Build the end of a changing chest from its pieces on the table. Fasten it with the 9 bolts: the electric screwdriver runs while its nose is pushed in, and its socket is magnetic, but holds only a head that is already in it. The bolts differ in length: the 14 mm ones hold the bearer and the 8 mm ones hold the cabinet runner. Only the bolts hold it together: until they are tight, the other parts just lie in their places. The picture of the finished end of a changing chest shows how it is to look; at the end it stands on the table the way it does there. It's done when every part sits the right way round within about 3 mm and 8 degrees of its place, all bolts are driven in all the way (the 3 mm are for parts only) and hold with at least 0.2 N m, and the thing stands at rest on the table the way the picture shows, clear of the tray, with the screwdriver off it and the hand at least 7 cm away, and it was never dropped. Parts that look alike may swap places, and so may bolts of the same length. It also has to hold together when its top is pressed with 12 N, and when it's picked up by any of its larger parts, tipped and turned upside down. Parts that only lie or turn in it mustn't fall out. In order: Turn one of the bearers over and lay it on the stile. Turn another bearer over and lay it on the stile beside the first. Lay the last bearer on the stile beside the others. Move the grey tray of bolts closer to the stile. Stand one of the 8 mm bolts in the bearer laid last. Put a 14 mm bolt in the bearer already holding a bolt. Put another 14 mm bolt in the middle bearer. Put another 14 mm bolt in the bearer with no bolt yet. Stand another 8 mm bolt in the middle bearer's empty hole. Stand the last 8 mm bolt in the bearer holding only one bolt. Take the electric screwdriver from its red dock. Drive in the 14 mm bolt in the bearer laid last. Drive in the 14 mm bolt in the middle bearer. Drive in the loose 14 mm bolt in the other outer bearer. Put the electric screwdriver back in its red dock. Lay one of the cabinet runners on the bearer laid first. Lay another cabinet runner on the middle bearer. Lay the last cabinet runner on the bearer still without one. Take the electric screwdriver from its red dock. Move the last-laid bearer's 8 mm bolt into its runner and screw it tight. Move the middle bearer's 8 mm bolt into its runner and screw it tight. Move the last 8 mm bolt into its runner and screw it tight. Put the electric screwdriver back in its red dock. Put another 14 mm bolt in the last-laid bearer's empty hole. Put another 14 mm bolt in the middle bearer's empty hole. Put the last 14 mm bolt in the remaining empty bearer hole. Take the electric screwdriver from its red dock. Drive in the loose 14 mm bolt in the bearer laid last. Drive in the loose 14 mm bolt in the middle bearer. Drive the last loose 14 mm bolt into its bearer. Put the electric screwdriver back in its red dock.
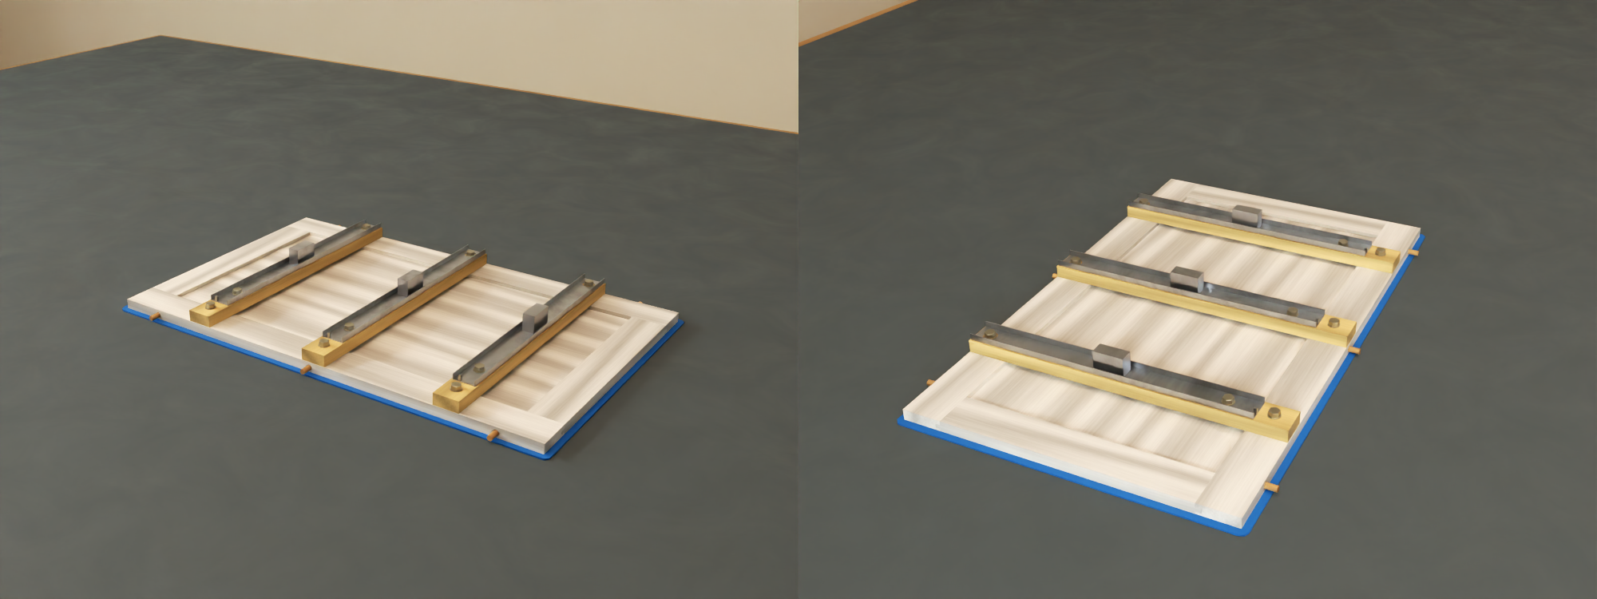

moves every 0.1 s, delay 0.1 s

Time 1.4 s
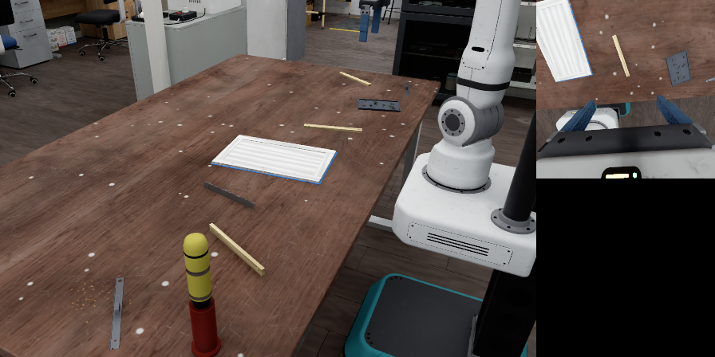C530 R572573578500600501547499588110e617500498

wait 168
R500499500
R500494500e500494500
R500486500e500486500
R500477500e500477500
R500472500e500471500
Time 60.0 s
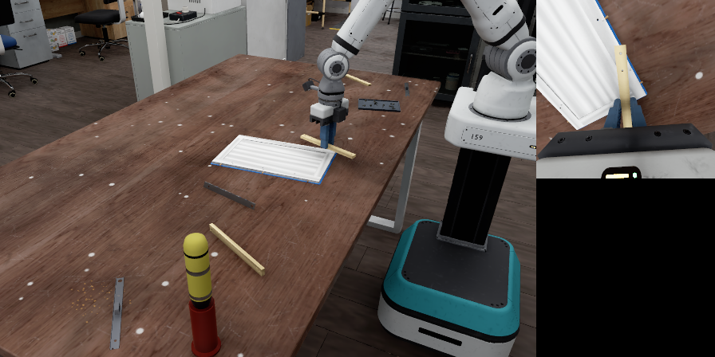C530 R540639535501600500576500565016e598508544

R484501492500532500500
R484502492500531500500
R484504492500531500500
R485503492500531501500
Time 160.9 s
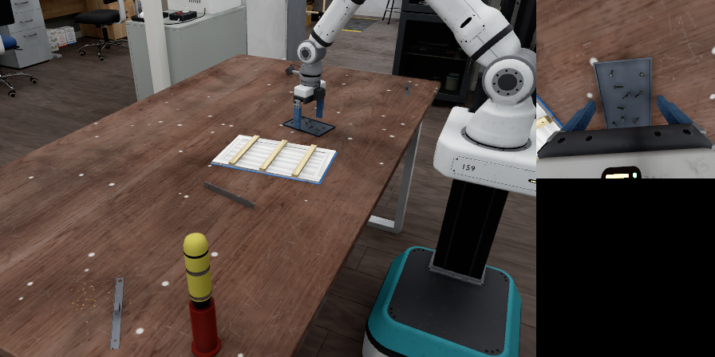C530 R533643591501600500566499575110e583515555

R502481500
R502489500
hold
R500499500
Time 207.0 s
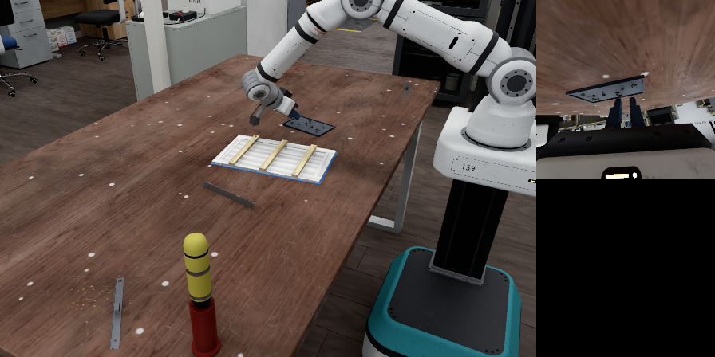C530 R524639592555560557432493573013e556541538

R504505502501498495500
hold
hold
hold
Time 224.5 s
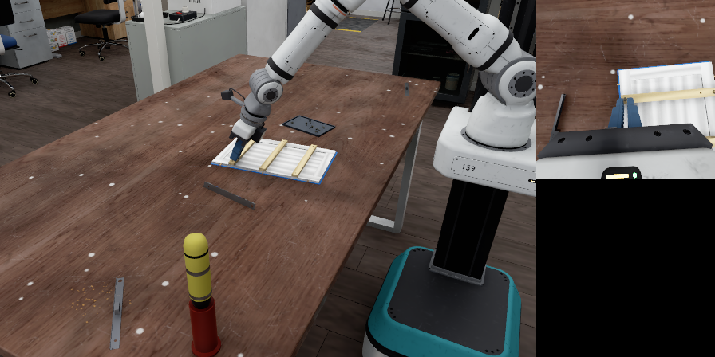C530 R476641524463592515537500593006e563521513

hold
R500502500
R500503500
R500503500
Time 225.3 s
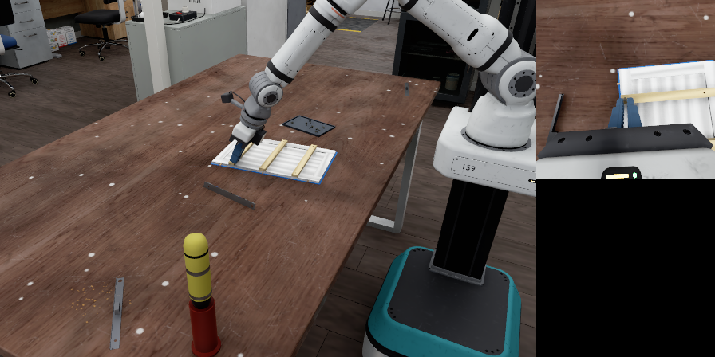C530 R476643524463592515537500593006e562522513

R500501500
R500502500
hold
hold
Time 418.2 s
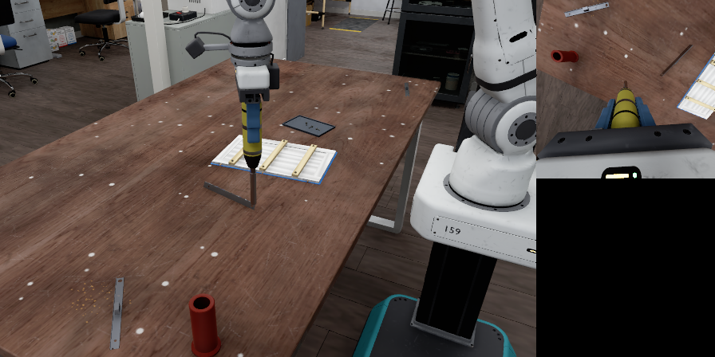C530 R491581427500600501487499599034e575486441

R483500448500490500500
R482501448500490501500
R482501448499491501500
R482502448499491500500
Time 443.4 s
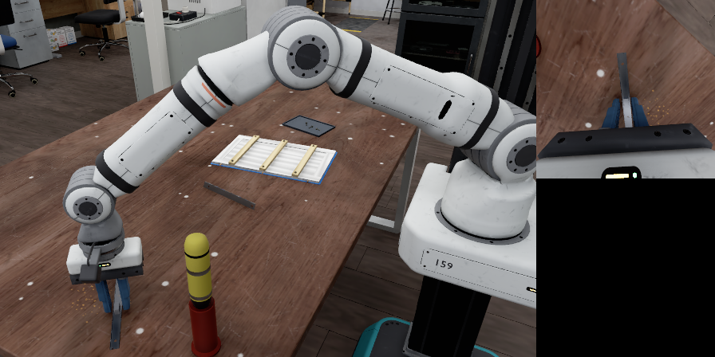C530 R433646393499600500402499479015e509537406

hold
hold
hold
R501497502500501500500
R503490506500504500500
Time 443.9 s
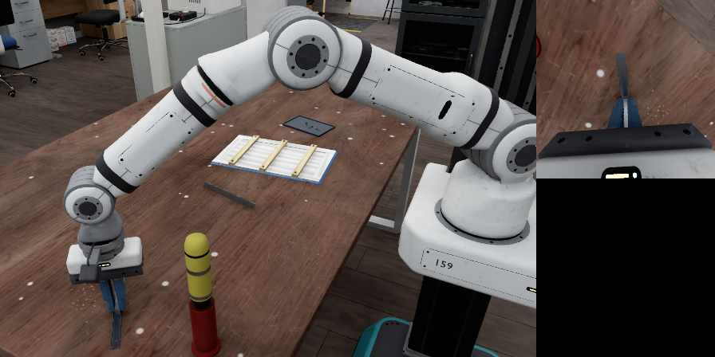C530 R433646393499600500402499479007e509537406

R508483514500509500500
R516480526500518499500
R522481536500526499500
R527483543500530500500
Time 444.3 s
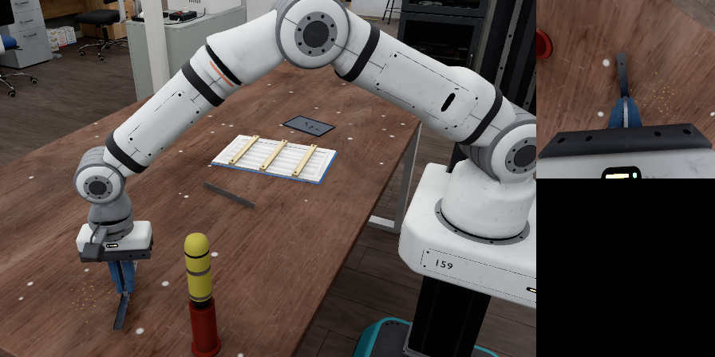C530 R437640400499600500400499498007e512530409

R530486546501532500500
R532490545501533499500
R533493543500533499500
R532495542500533500500
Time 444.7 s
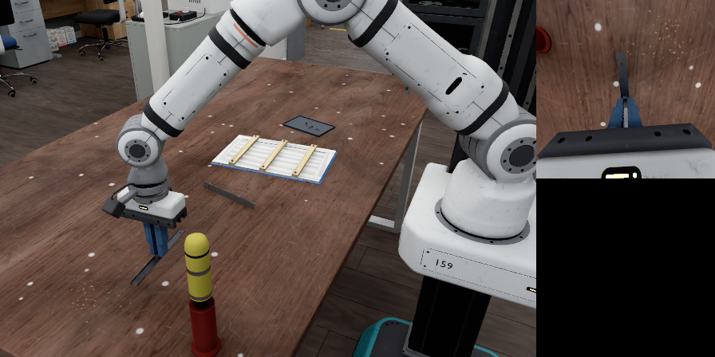C530 R449635418500600500409500542007e520518419

R531495542500532500500
R530496542501532499500
R530496541501533499500
R530496541501533500500
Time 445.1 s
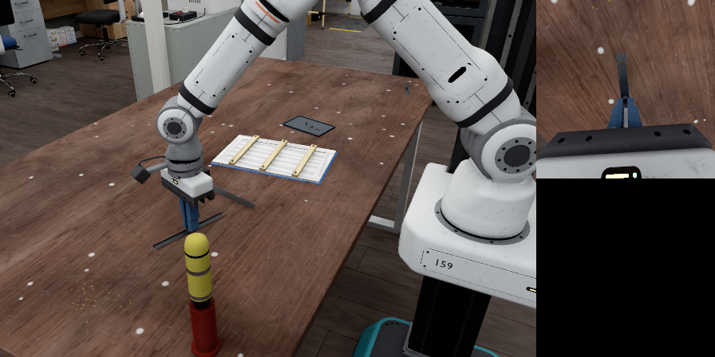C530 R462633435500600500438500578007e527510428

R529496541500532500500
R528497539500532499500
R526497538500533499500
R526498538501533500500
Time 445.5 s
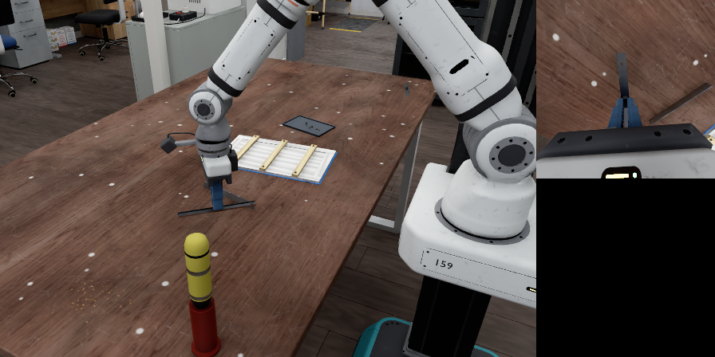C530 R473632451500600500479500598007e533505437

R526498540501533500500
R527499541501532500500
R527500540500532500500
R527500539500533500500
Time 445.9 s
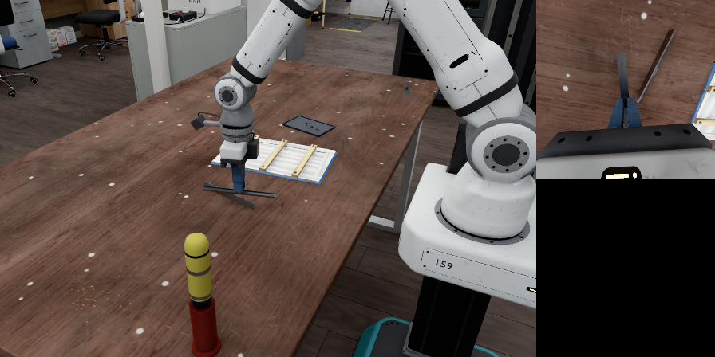C530 R484631468500600500526500597007e539502445

R528500539500533499500
R527501538501533499500
R527502538501532499500
R526502538501532500500
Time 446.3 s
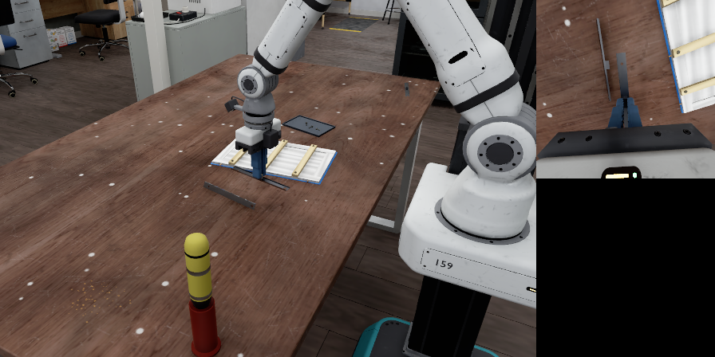C530 R495632484501600500567500574007e545501453

R527503539501533500500
R527504540501533500500
R527505540500533500500
R526506539500532500500
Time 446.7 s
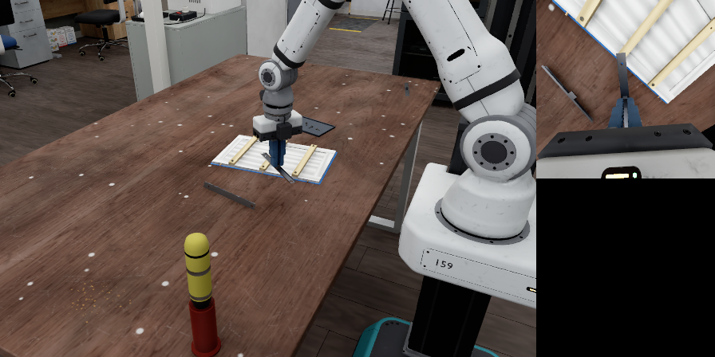C530 R506633500500600500593500536007e550501462

R526507538501532500500
R526507539501532499500
R526508538501531499500
R523510533500528500500
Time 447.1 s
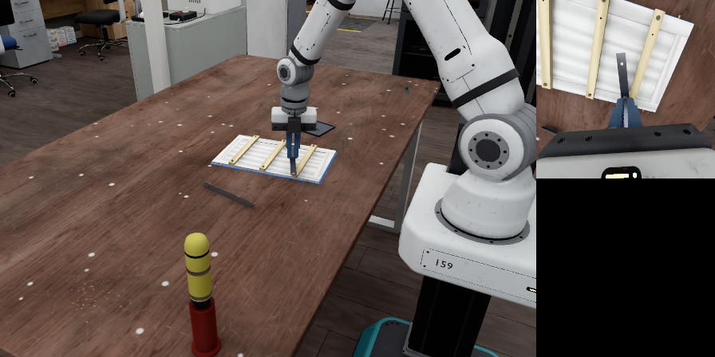C530 R517636516501600500600499491007e554504471

R518510525501522500500
R512511516501514500500
R507510509500507500500
R503506504500503500500
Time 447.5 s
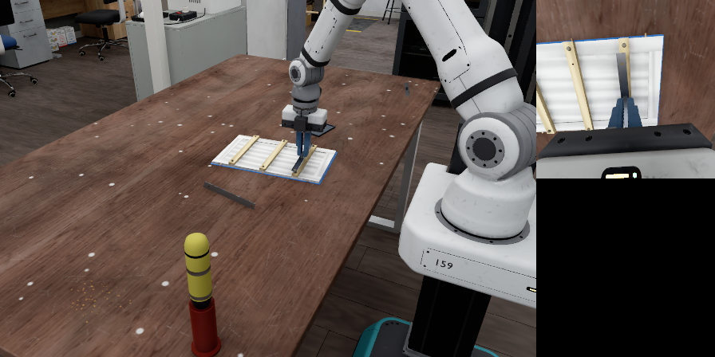C530 R523640525500600500593500464007e557508479

hold
hold
hold
R500500500
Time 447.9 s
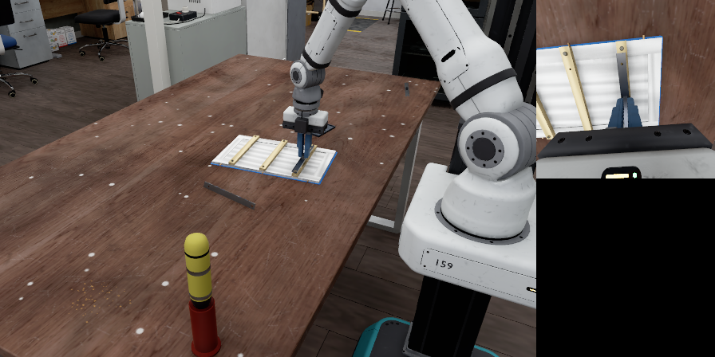C530 R524641526500600500593500463007e557509480

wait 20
R501500499
hold
R501500499
hold
R500501500
hold
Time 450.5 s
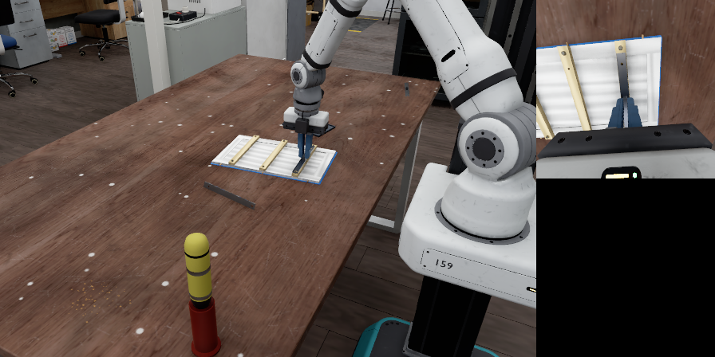C530 R524641526500600500593500463007e557509480

hold
hold
R500501500
hold
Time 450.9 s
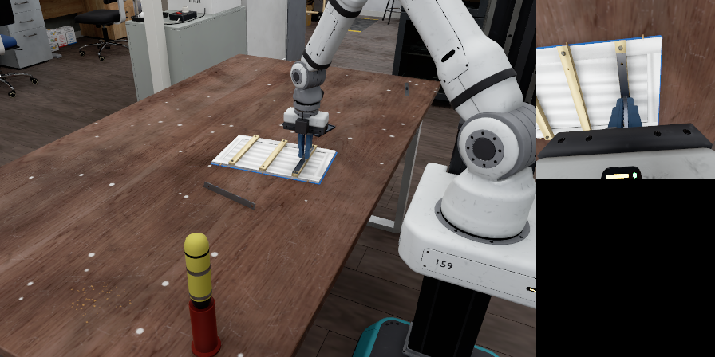C530 R524642526500600500593500463007e557509480

R499502500
hold
R500502500
hold
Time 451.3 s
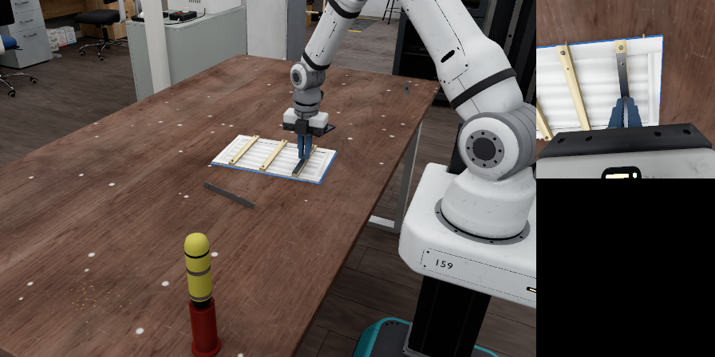C530 R524642526500600500593500463007e557509480

hold
hold
R500502500
hold
hold
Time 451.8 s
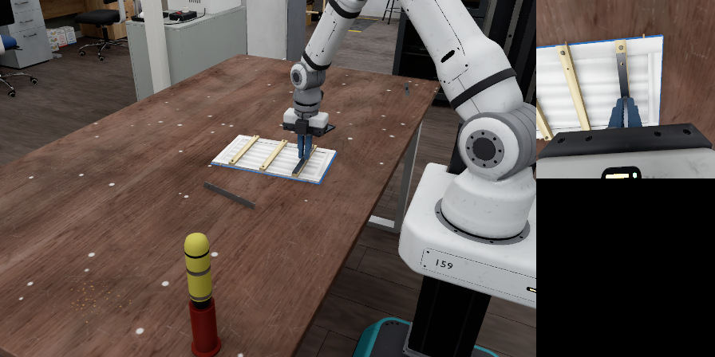C530 R524642526500600500593500463007e557509480

hold
hold
hold
hold
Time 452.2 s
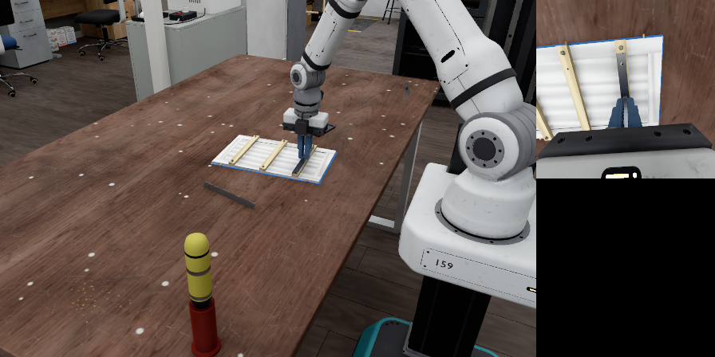C530 R524642526500600500593500463007e557509480

hold
hold
hold
hold
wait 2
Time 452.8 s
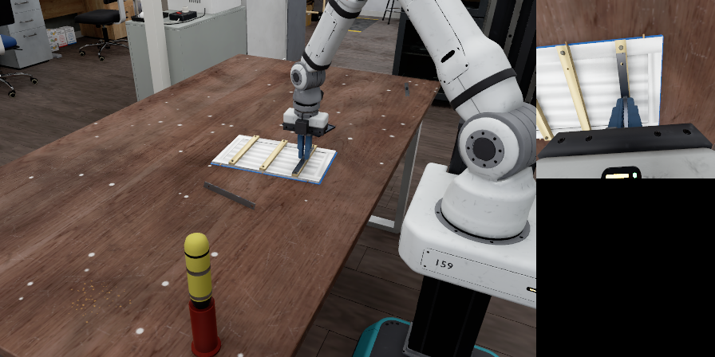C530 R524642526500600500593500463007e557509480

R500502500500500500500
R501502499
hold
hold
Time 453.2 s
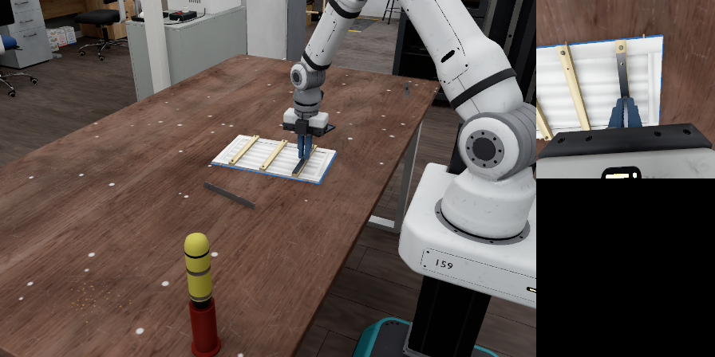C530 R524642526500600500593500463007e557509480

hold
R500501500
R501502501
hold
R500502500
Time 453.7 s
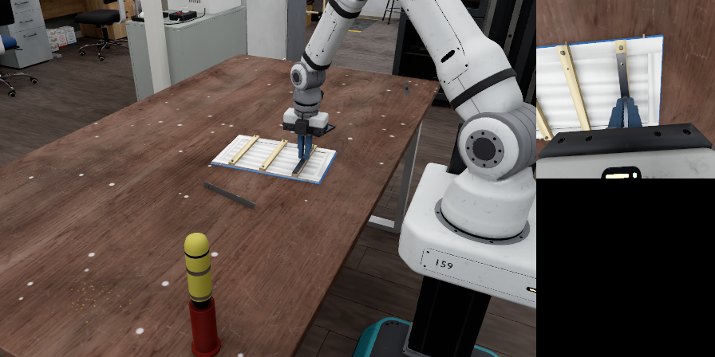C530 R524642526500600500593500463007e557509480

hold
hold
hold
hold
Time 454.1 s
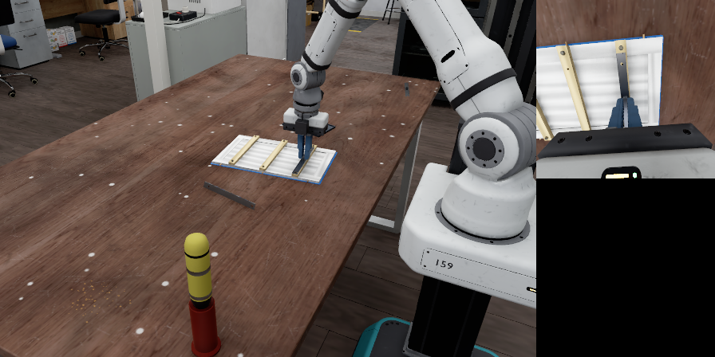C530 R524642526500600500593500463007e557509480

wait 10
R499502500
hold
R500502499
hold
R500501499
hold
R501501500
R500501500
hold
R500502499
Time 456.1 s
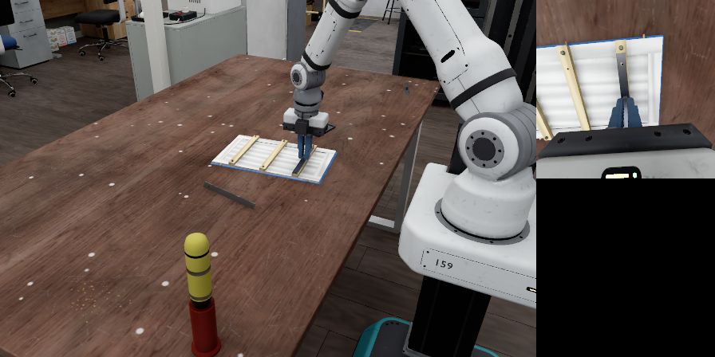C530 R524642526500600500593500463007e557509480

hold
hold
hold
hold
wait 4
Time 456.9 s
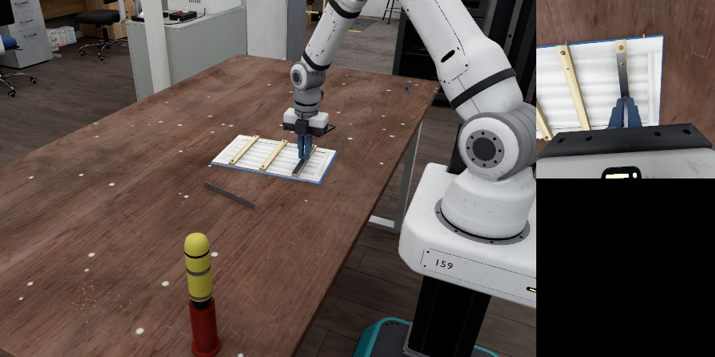C530 R524642526500600500593500463007e557509480

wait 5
R499502499
hold
R500502499
hold
R500502498
R499502498
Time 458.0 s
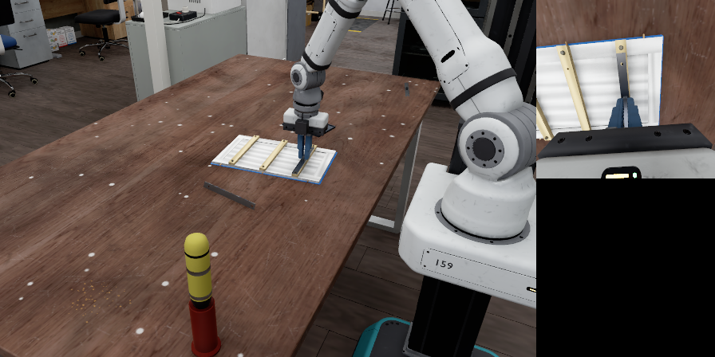C530 R524642526500600500593500463007e557509480

R499502499
R500501501
R500502500
hold
